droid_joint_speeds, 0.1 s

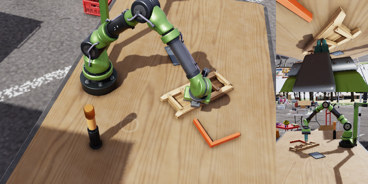R joints 10 40 -13 94 19 76 24, 437 -50 55, 1 48 -88, -100 -1 -1, 6. Camera 374 -795 888, -16 65 -74, 97 24 1

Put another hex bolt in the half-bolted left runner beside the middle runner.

[0.00, 0.02, 0.00, 0.00, 0.02, -0.02, 0.00, 0.94]
